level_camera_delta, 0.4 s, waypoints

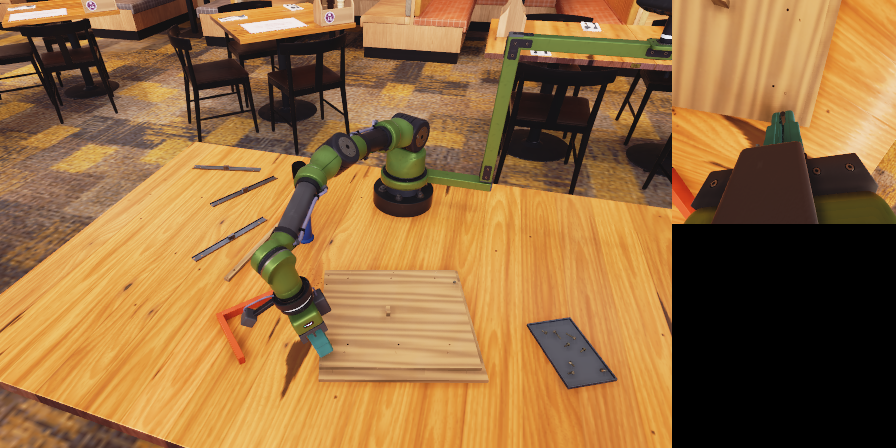R -41 678 516, 32 95 -4, 35 -16 -92, 6. Camera 720, -1 60 80, 100 2 0

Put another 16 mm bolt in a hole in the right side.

R500504500500500500494
